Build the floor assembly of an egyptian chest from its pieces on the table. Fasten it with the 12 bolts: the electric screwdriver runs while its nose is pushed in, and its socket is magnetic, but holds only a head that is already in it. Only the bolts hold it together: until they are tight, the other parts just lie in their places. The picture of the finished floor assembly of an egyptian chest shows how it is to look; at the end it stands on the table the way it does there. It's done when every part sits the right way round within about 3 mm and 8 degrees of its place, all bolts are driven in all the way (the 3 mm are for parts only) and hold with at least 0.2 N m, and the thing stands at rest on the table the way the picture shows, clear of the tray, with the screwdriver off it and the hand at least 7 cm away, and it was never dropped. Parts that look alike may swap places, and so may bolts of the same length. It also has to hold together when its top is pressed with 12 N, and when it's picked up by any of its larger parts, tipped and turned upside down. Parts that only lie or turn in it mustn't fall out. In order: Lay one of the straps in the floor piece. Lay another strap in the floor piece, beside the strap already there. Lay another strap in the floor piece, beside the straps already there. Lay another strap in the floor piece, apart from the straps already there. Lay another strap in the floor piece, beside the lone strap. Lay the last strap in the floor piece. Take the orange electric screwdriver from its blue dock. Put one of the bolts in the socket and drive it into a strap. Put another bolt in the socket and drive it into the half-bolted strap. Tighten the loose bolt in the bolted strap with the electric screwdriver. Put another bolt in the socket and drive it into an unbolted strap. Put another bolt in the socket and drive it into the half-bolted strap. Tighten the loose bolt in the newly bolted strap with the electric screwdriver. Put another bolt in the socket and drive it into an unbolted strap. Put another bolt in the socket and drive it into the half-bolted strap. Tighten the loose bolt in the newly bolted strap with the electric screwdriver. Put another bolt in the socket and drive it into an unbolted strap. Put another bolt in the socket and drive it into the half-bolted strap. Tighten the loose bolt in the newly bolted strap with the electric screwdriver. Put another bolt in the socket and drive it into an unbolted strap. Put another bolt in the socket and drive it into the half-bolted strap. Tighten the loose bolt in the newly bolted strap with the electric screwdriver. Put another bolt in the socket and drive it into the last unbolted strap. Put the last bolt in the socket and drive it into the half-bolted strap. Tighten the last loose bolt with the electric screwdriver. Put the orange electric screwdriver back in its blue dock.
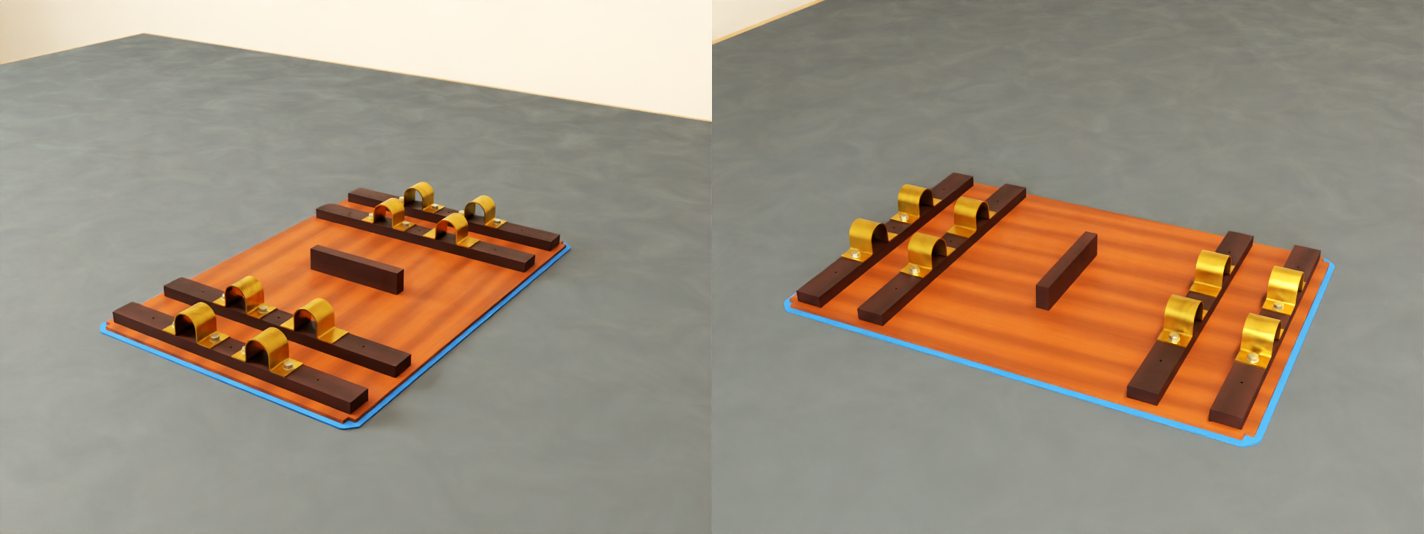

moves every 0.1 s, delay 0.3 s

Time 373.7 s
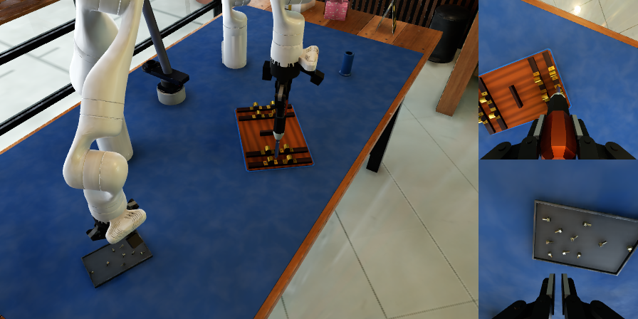C544 R424694393483594529427508432008e446558420 L528655465500600500477500403030e516563542

hold
R501501500
hold
hold
hold
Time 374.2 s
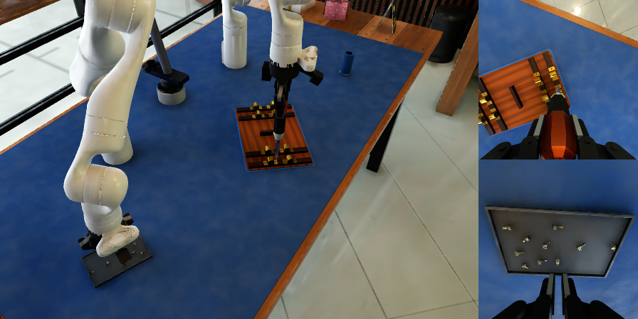C544 R419699390479594527422500437008e450563416 L527655465501600500477500403030e516563542

hold
hold
hold
hold
hold
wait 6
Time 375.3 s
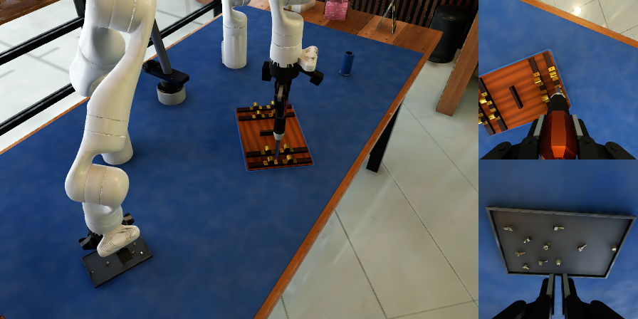C544 R420699390479594527422500437008e450563416 L528655465501600500477500403030e516563542

hold
hold
hold
hold
hold
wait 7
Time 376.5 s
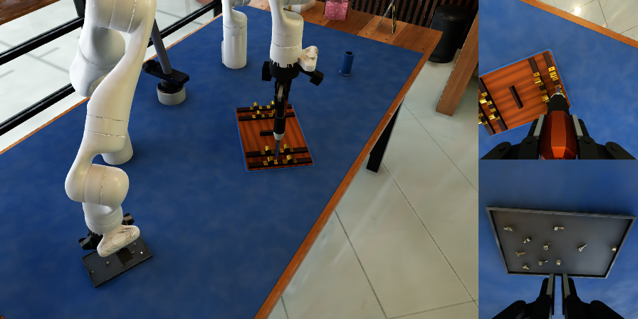C544 R420699390479594527422500437008e450563416 L528655465501600500477500403030e516563542

hold
hold
hold
hold
hold
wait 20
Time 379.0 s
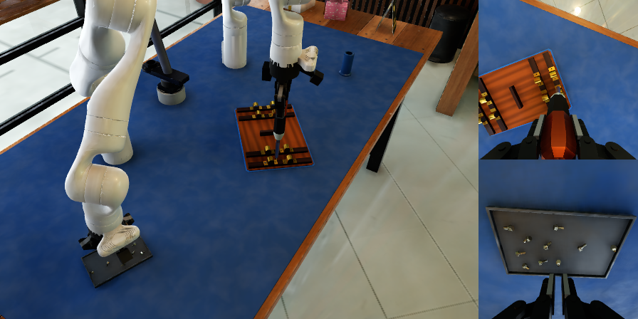C544 R420699390479594527422500437008e450563416 L528655465501600500477500403030e516563542

hold
hold
hold
hold
hold
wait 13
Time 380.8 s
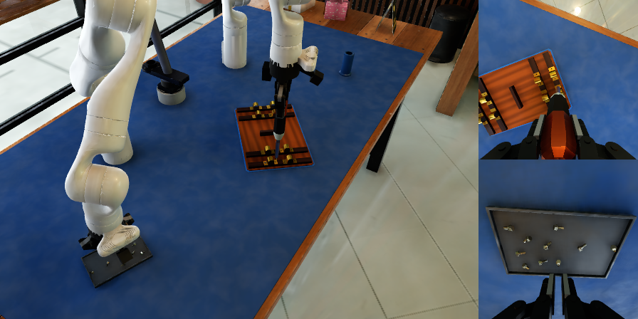C544 R420699390479594527422500437008e450563416 L528655465501600500477500403030e516563542

hold
hold
hold
hold
hold
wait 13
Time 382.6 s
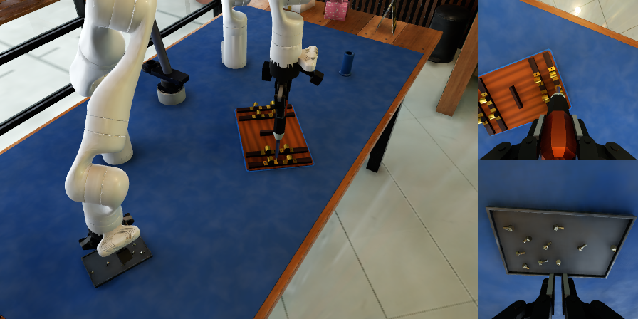C544 R420699390479594527422500437008e450563416 L528655465501600500477500403030e516563542

hold
hold
hold
hold
hold
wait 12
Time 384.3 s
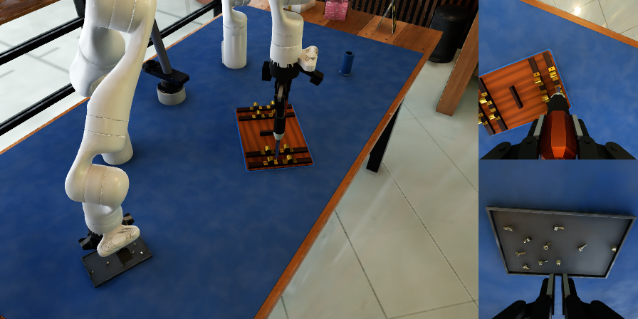C544 R420699390479594527422500437008e450563416 L528655465501600500477500403030e516563542

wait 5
R500501500 L500500500
R500502500 L500501500
R500504500 L500502500
R500506500 L500504500
R500507500 L500505501
R500507500 L500505501
R501505500 L499504501
R501504500 L499503500
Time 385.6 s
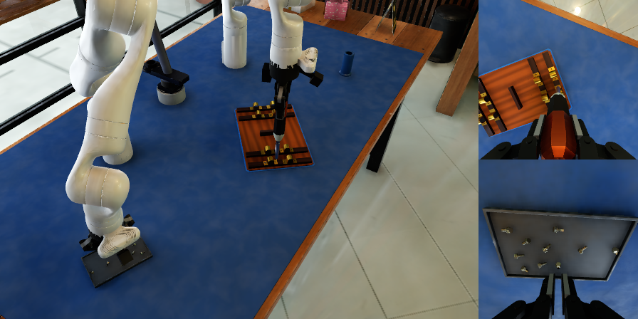C544 R420701390479594527422500437008e450564415 L528656465501600499477500403030e516563542

L499502500
L500501500
R500502500500500500495
hold
hold
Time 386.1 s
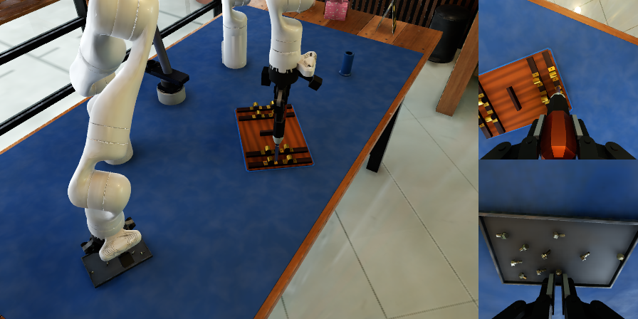C544 R420703390479594527422500437008e451565414 L527659465501600500477500403030e516563542

L500499500
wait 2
R500501500
R500497500
R500493501
R500490500e502495507
R499490500
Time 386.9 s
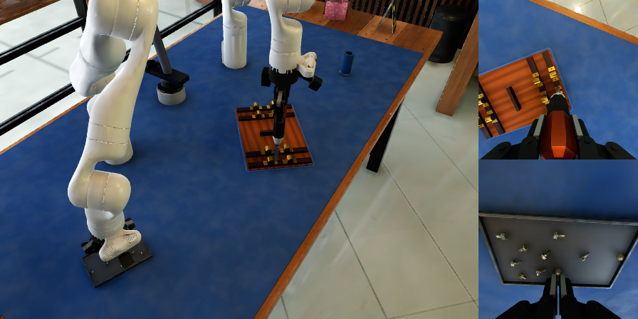C544 R420703390479594527422500437002e451565414 L527660465501600500477500403030e516563542

R499494499
hold
hold
R500500501
hold
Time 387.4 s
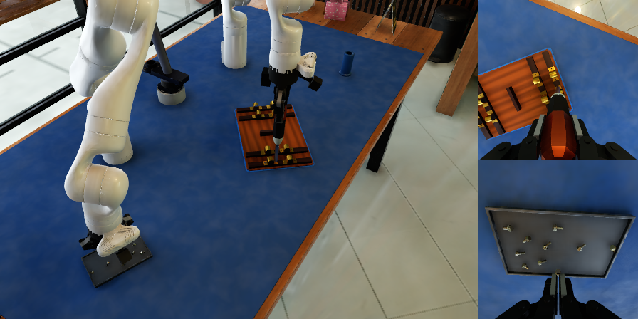C544 R420699390479594527422500437002e451563417 L527660465501600500477500403030e516563542

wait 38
L500499499
L501499499
L501500499
L501501500
L500501500
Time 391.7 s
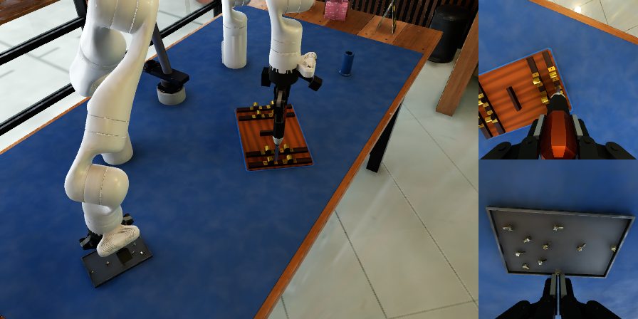C544 R420699390479594527422500437002e451563417 L527659465501600500477500403030e516563542

L500501500
hold
hold
hold
hold
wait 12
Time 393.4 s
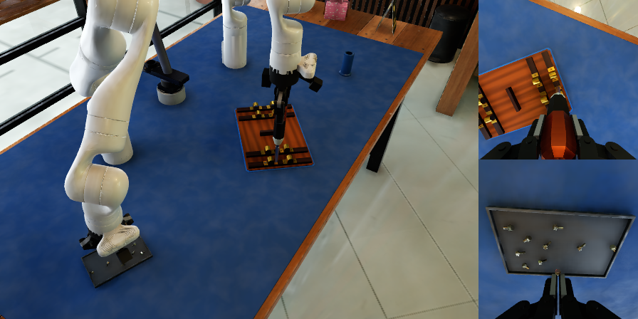C544 R420699390479594527422500437002e451563417 L528660465501600500477500403030e516563541

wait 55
R501499500500499500500
R503496501500498499500 L500502501
R507492503500496498500 L500503501
R512489507501493496500 L500504500
R519486511502488493500 L501506500
R526483516503484490500 L500506500
R533482520503480488500 L500506501
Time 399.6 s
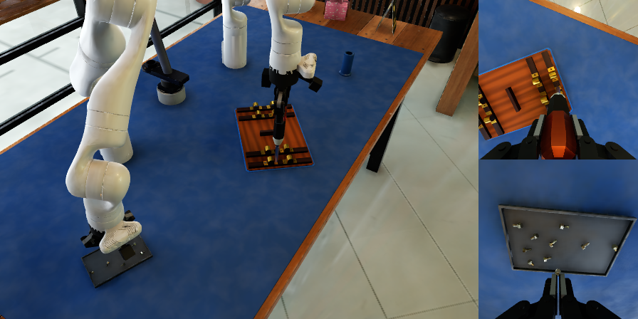C544 R422697391479594526425502434002e450561418 L527660465501600499477499403030e516563542

R538484523503478487500
R540485524502477486500
R540487524502476486500
R540489523501476485500 L500506500
R540490524500475485500
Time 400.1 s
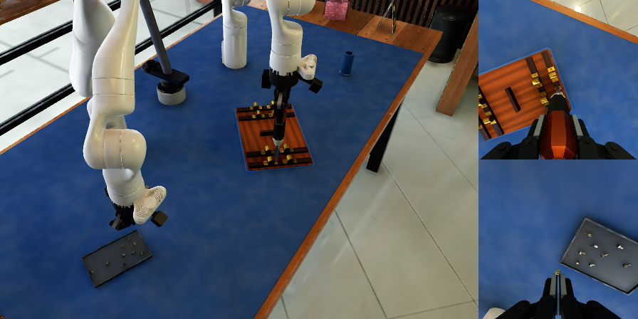C544 R438688401490596526453518414002e443551428 L528661465501600499477500403030e516563541

R540491525499475485500 L500506500
R542493527498474485500
R543495528498473484500
R544497530497473484500e495495510 L500506500
R544499529496474484500
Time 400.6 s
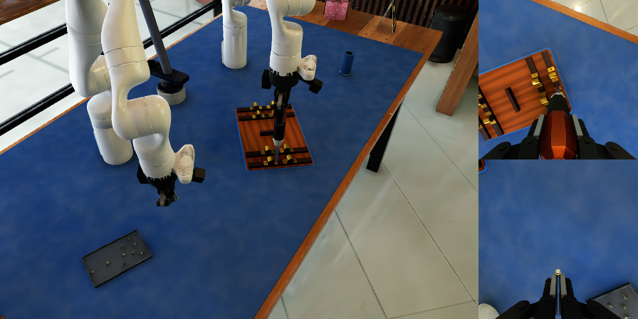C544 R459683414503597524502524403002e436544438 L528661465500600500477500403030e516564541

R543501528495475485500
R540501525495477486500
R534501524496482489500
R527502521497487492500
R519502517498492495500
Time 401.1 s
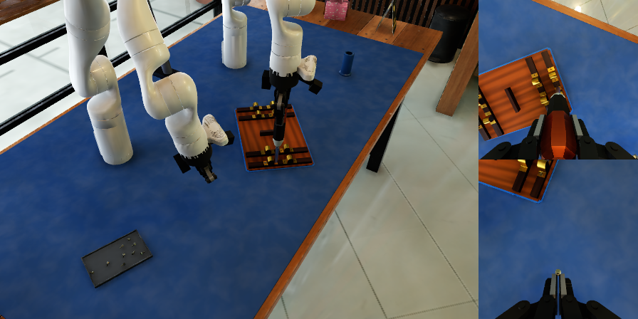C544 R482682429518596523553510415002e434541442 L528661465501600500477500403030e516564541

R512502513499496497500
R507501509
R503501505
R501500502
hold
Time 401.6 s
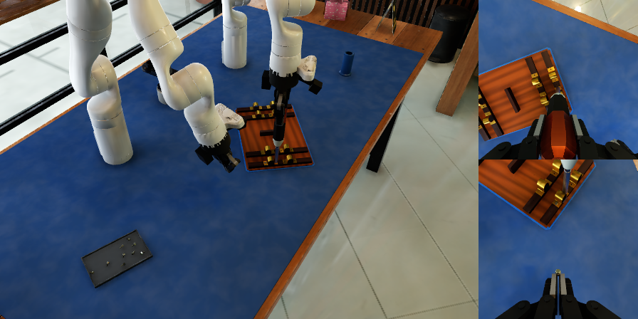C544 R493683439524594522568500426002e435542442 L528662465501600500477500403030e516564541

hold
R500500499
hold
hold
hold
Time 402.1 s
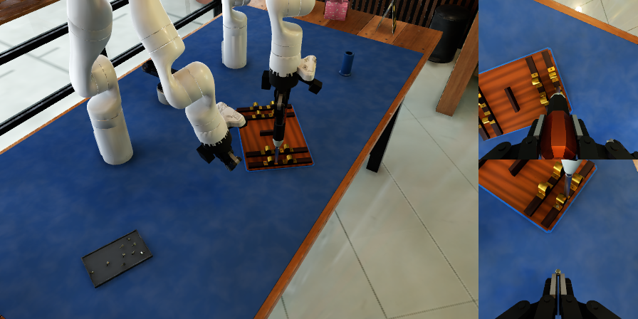C544 R493683440524594522568500426002e436542442 L528662465501600500478500402030e516564541

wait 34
L500504500
L499501501
L501499502499500501500
L504500504498500503500
L509502507496500506500
L514503511493501510500
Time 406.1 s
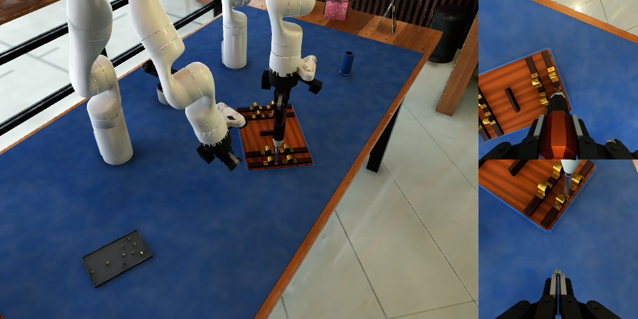C544 R493683440524594522567500426002e436542442 L527661465501600500477500403030e516564541

L519503514491500513500
L521506516490500515500
L521508517489500514500
L521510516490501514500
L521511515490500514500
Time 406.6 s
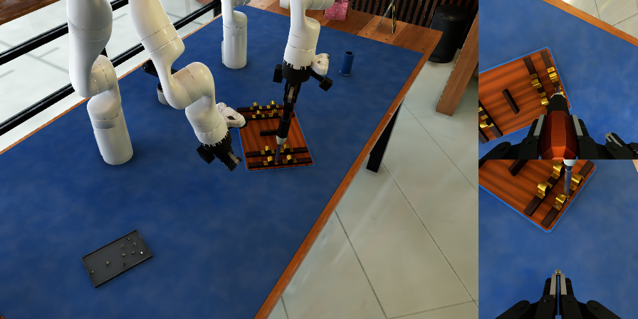C544 R493683440524594522567500426002e436542442 L534662470487598489478486403030e527558552

L519513514491500514500e541513521
L516512512492500511500
L511509509494500508500
L508505506496500506500
L504498503
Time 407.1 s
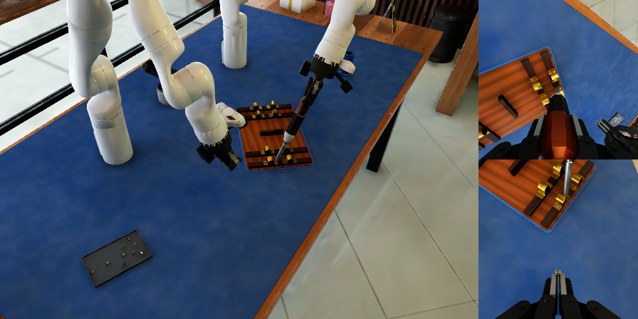C544 R493683440524594522567500426002e436542442 L545666478460586469486460409030e551560568

L503492502
L502490501
L503493501
L501496501
hold
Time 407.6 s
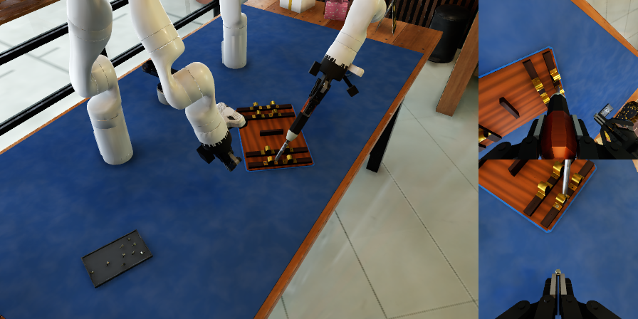C544 R493683440524594522567500426002e436542442 L548668482453580463490454412030e559564573

hold
L500499500499500501500
hold
hold
hold
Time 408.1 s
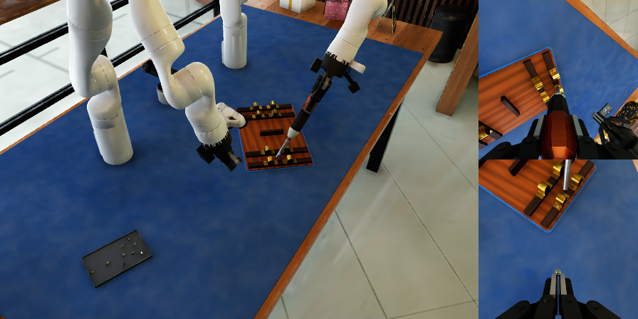C544 R493683440524594522567500426002e436542442 L549666482453580463490454412030e559563574

hold
hold
hold
hold
hold
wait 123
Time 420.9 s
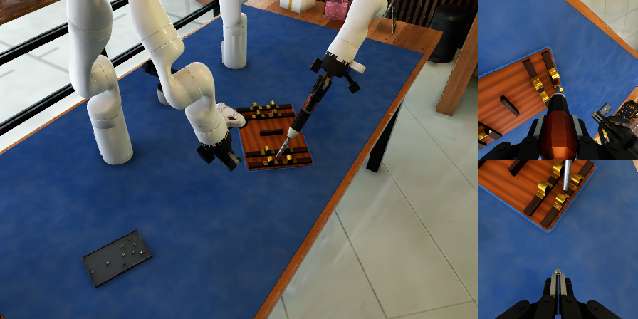C544 R493683440524594522567500426002e436542442 L549666482453580463490453412030e559563574

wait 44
L501496500
L500493500500500500500
L498488500500500498500
L492484500501500495500
L485480498502499492500
L478480495503499489500
L472482493505498487500
L468485493505498485500
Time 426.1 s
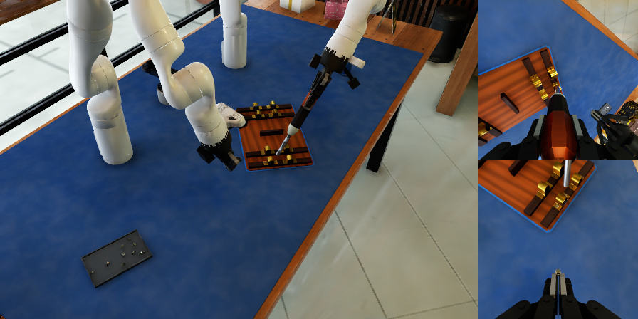C544 R493683440524594522567500426002e436542442 L548662482455582463489454412030e555560575

L467488492505498484500
L468491492505498484500
L469494491504499485500
L471497492504499486500
L476502493504499488500
